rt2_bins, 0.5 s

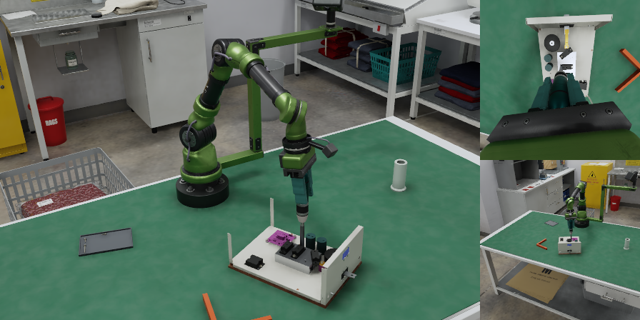R 460 81 208, 11 8 -99, 58 -81 0, 30. Camera 1417 -569 905, -79 40 -46, 47 88 -4

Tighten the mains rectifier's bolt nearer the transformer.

0 128 128 125 128 128 128 255
